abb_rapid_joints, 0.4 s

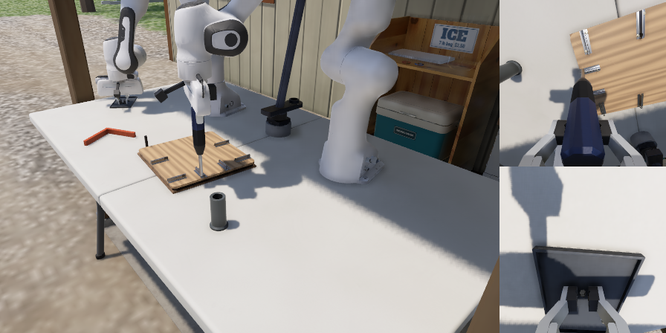R joints -55 24 3 146 -8 10 -104, 338 -701 16, 0 0 -100, 85 -52 0, 12. L joints 15 -8 16 146 4 41 6, 442 134 218, 0 -1 -100, -37 -93 0, 33. Camera 945 967 587, -56 -67 -48, -77 64 0
T_ROB_R: MoveAbsJ [-55.0,24.4,2.6,145.7,-7.6,10.0,-104.0], vmax, fine, tool0;
T_ROB_R: g_MoveTo 11.5;
T_ROB_L: MoveAbsJ [14.9,-8.0,15.7,146.3,3.8,41.2,5.9], vmax, fine, tool0;
T_ROB_L: g_MoveTo 33.4;

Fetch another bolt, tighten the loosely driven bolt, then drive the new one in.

T_ROB_R: MoveAbsJ [-57.6,24.9,3.5,144.8,-9.3,10.6,-108.8], vmax, fine, tool0;
T_ROB_L: MoveAbsJ [14.9,-8.0,15.7,146.2,3.8,41.4,5.9], vmax, fine, tool0;
T_ROB_L: g_MoveTo 0.0;
